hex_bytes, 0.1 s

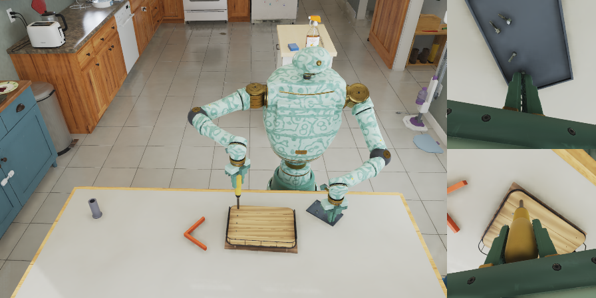R 23 1104 1201, 0 100 -1, 75 1 66, 34. L 453 1288 1138, 0 100 0, 98 0 22, 4. Base. Camera 1305, -2 60 80, 100 4 0

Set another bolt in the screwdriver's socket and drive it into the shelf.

800800800800800800FF58217FF801800800800EFD800800800
